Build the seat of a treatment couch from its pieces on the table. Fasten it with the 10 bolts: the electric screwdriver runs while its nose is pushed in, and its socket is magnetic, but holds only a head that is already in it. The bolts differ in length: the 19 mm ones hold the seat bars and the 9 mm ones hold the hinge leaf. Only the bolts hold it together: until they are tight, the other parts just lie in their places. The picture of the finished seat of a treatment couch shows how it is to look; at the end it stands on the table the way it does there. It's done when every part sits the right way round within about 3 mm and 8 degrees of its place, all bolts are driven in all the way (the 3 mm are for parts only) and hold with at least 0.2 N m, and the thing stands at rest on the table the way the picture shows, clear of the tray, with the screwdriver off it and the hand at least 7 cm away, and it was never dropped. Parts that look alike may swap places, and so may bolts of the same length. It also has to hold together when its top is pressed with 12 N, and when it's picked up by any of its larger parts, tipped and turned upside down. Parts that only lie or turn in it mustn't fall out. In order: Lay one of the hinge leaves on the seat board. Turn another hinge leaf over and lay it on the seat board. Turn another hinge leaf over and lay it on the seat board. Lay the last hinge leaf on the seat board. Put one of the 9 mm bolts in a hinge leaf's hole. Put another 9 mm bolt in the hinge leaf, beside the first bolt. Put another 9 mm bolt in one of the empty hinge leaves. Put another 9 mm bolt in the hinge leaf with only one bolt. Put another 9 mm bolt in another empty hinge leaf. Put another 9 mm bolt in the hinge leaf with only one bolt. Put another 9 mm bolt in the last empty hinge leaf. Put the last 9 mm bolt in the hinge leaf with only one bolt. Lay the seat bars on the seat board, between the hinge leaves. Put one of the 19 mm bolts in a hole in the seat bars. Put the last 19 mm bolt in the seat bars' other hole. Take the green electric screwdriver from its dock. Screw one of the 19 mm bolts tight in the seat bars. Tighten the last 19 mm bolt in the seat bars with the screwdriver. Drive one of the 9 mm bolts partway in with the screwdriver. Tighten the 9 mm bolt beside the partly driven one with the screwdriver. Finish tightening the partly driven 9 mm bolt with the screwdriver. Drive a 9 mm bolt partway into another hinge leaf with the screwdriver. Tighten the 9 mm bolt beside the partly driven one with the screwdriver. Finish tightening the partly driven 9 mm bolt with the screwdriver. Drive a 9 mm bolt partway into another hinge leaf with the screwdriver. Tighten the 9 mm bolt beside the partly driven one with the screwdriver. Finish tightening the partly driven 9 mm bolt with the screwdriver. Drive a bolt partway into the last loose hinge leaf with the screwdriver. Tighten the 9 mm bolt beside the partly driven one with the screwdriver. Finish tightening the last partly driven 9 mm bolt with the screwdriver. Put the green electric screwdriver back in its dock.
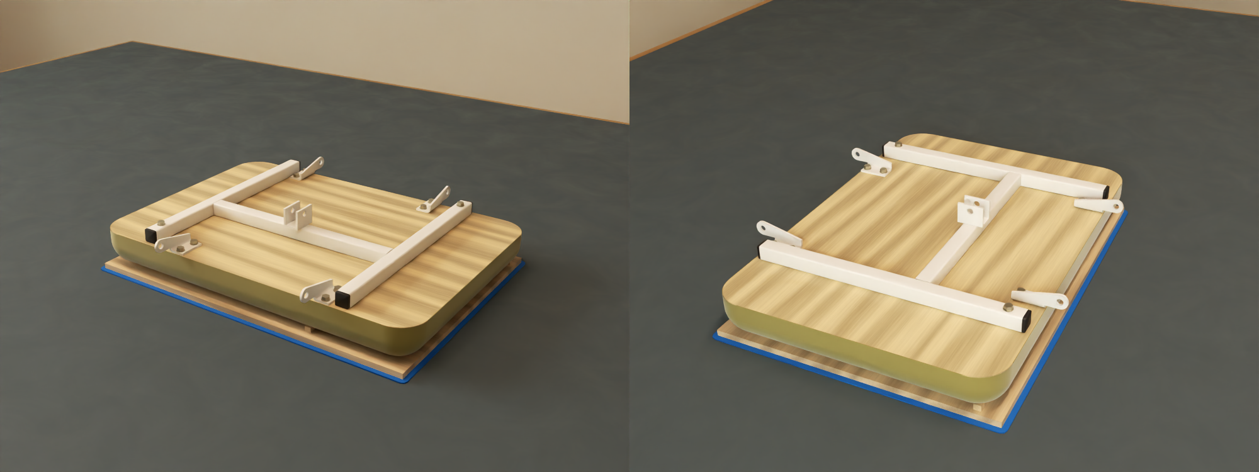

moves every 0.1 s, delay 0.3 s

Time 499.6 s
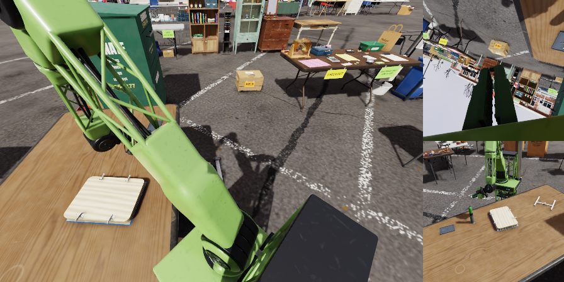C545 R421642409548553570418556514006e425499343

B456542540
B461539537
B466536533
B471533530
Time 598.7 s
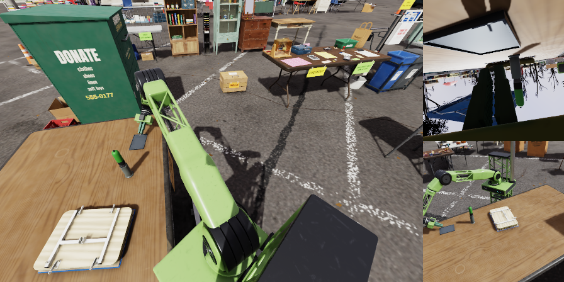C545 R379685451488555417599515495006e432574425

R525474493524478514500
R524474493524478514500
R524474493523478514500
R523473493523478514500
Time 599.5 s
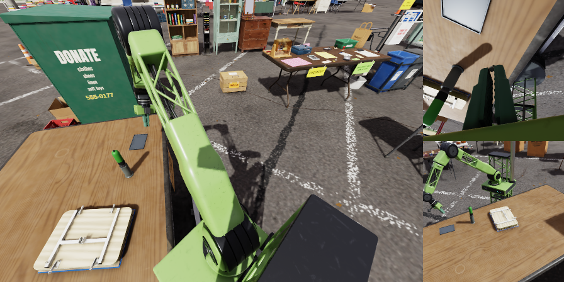C545 R400663444494594466565530570006e448519394

R515476495518483511500
R513479495515486509500
R510486497511489507500
R507490497508493505500
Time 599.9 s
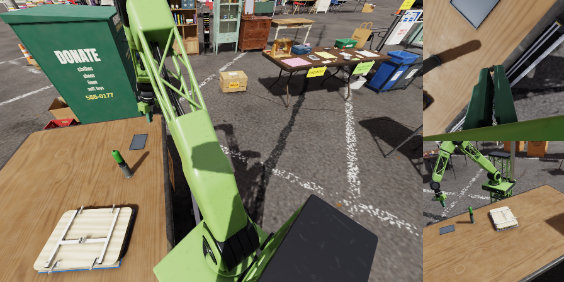C545 R407653442481598490539517591006e457504382

R503494499504496503500
R501497499
hold
R500500500500500500500
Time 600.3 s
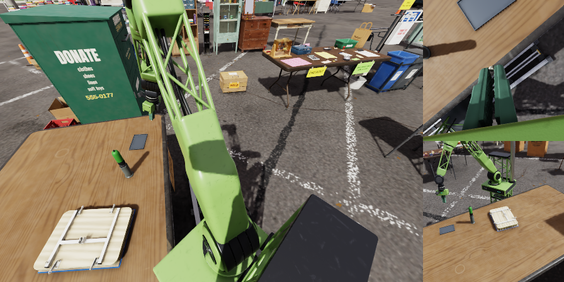C545 R412645441470595504521502598006e466495373

hold
hold
hold
hold
B497501501
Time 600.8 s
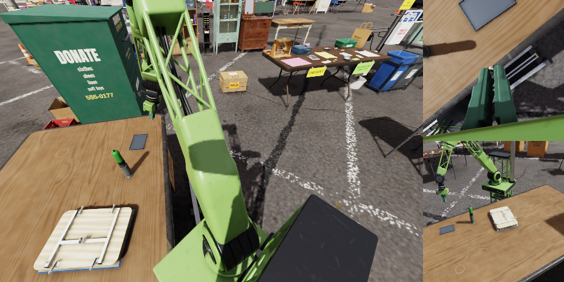C545 R412645441470595504520502598006e466495373

B490505505
B481512510
B471518516
B462522520
B455527523
B450532526
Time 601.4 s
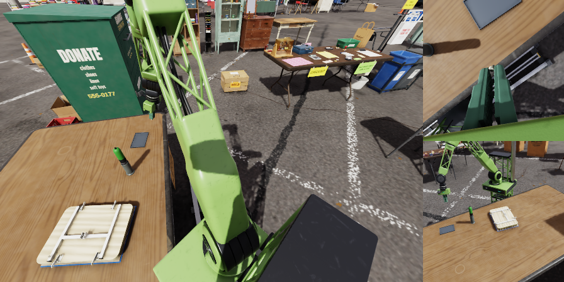C545 R412645441470595504520502598006e466495371

B447535529
B445537530
B446539530
B448541530
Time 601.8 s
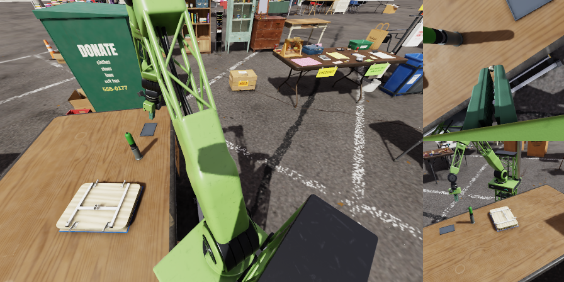C545 R412645441470595504520502598006e465495369

B451539529
B455537526
B462534523
R499501500 B468528519
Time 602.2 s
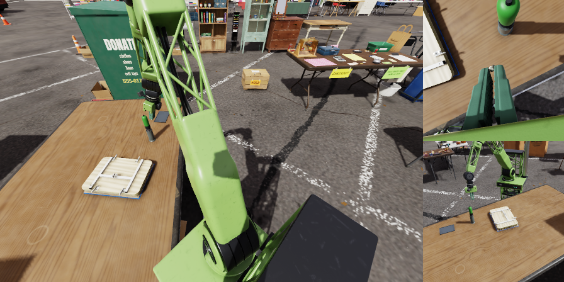C545 R412645441470595504520502598006e466495373

B476522515
B485516510
B493507505
hold
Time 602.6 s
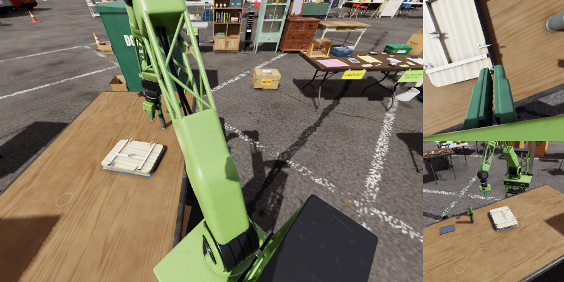C545 R412645441470595504520502598006e465495372

hold
hold
hold
hold
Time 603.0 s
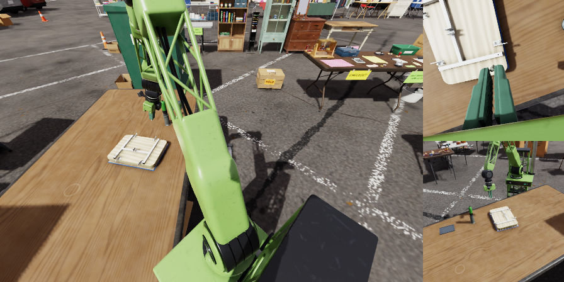C545 R412645441470595504520502598006e466495373

hold
hold
hold
hold
hold
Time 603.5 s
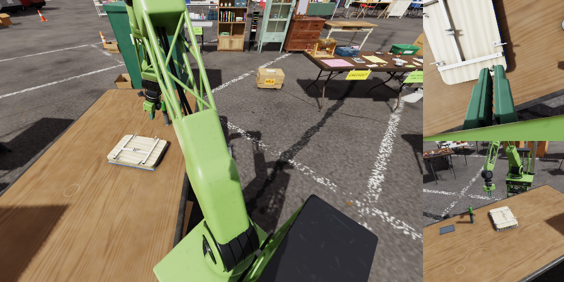C545 R412645441470595504520502598006e466495373

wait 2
R500502500
R500506500
R500515500
R500525500
R500536500
R500543500
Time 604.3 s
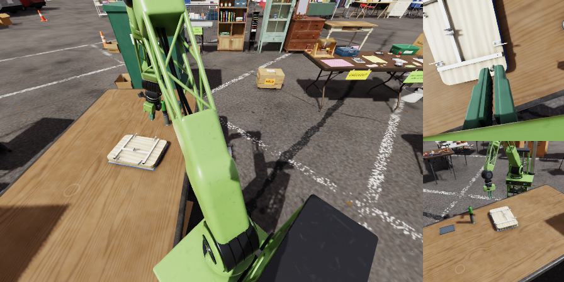C545 R412648441470595504520502598006e465496375

R500548499
R500546499
R500537499
R500527500
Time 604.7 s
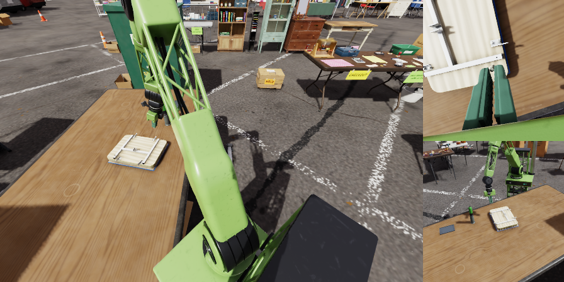C545 R412665440470595504520502598006e459506385

R500516500
R500508500
hold
hold
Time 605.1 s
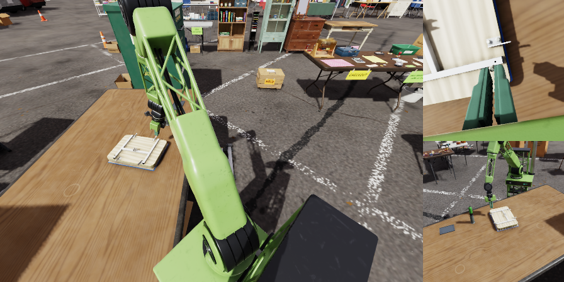C545 R412678440470595504520502598006e455514393

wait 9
R500501500
R500502500
R500503500
R500507500
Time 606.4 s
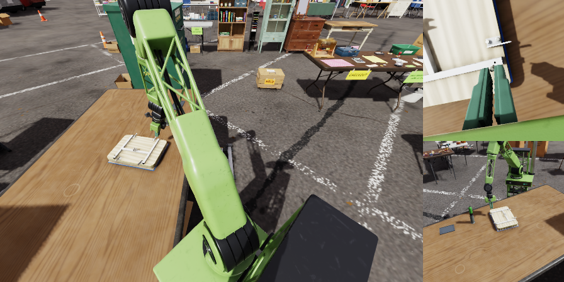C545 R412679440470595504520502598006e455514393

R500511500
R499512500
R500510500
R500507500
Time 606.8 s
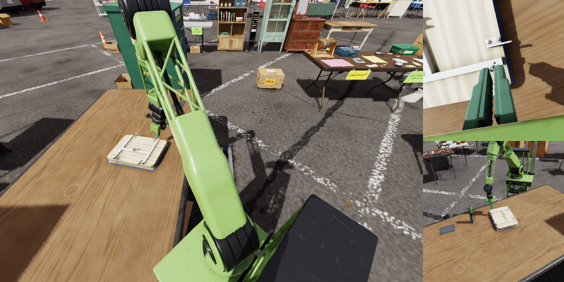C545 R412682440470595504520502598006e454516395

R500505500
R500504500
R500504500
hold
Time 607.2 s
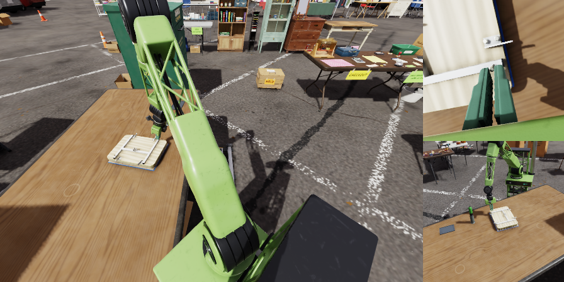C545 R411685440470595504520502598006e452518397

R500501500
hold
hold
hold
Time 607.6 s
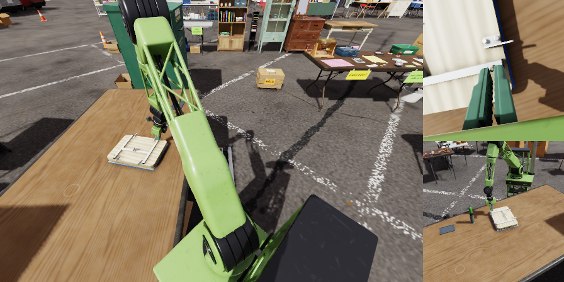C545 R412686440470595504520502598006e452519397

hold
hold
hold
hold
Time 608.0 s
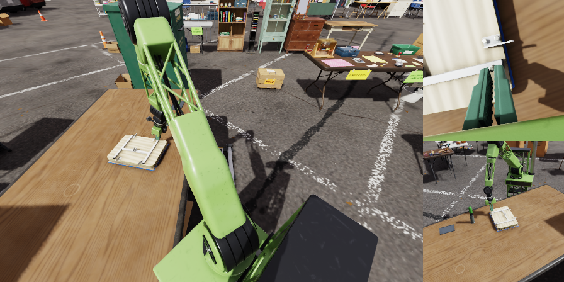C545 R412686440470595504520502598006e452519398

R500502500
R500503500
R500504500
R500504500
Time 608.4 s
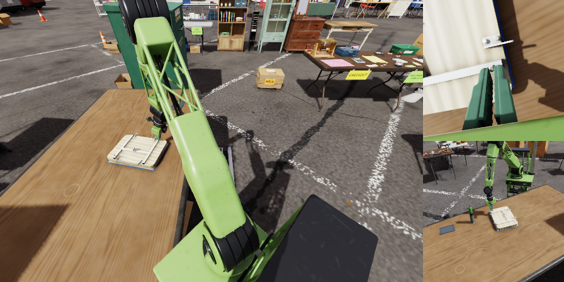C545 R411686440470595504520502598006e452519398

R500504500
R500503500
R500503500
R500503500
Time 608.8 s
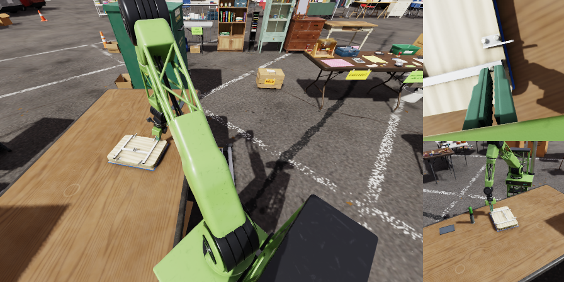C545 R412688440470595504520502598006e451521399

hold
hold
hold
hold
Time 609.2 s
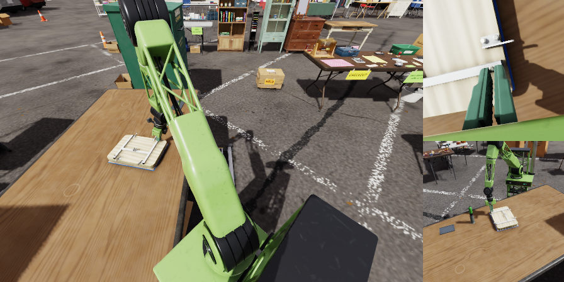C545 R412689440469595504520502598006e451521399

hold
R500502500500499500514
R500502500500499500506
hold
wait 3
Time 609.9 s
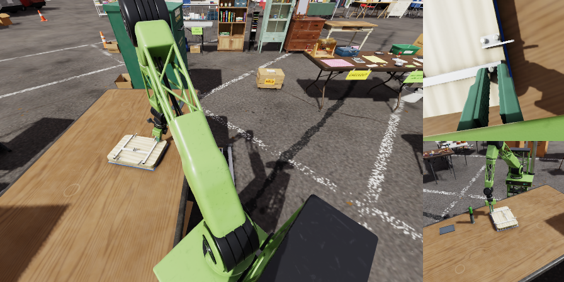C545 R412689440469595504519502598012e451521399

R500499500
R500497500
R500496500
R500493500
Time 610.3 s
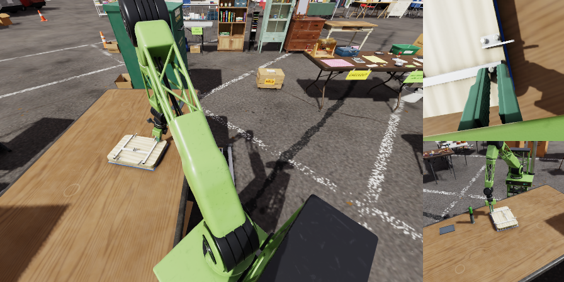C545 R412689440469595504519502598012e451521399

R500490500500501500524
R500488500
R500488500
R500491500
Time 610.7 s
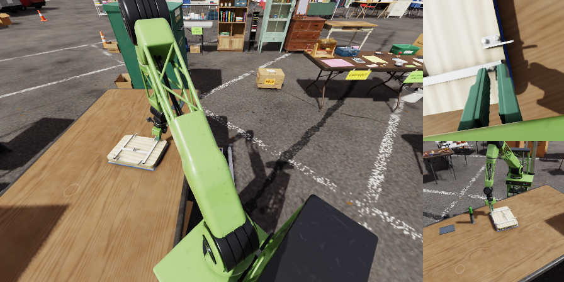C545 R412687440469595504519502598012e452520398

R500495500
R500498500
hold
hold
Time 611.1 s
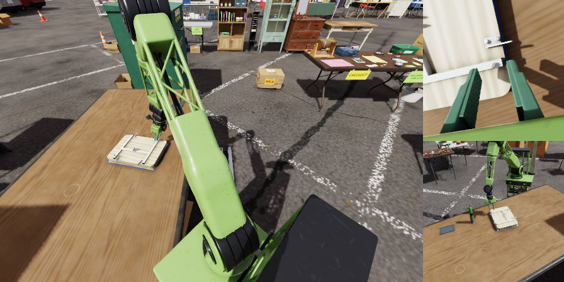C545 R412682440469595504520502598036e453516395

hold
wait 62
R500499501500499499500
R500496504500498499500
R501492508501496499520
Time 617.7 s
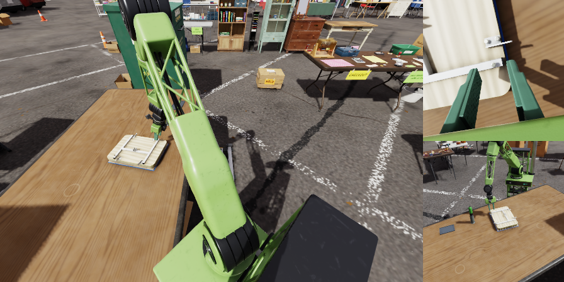C545 R412682440469595504520502598036e454516395

R501486513501494499500
R501480518501491497500
R502474524501489496500
R503469529501487496500
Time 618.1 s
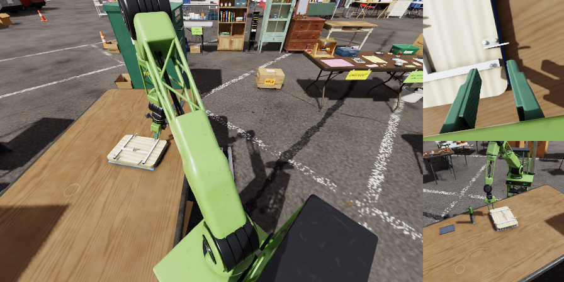C545 R412679442471595504516501599050e455515394

R503467532501486496500
R503466532502485495500
R503465532502485495500
R503465533502485496500
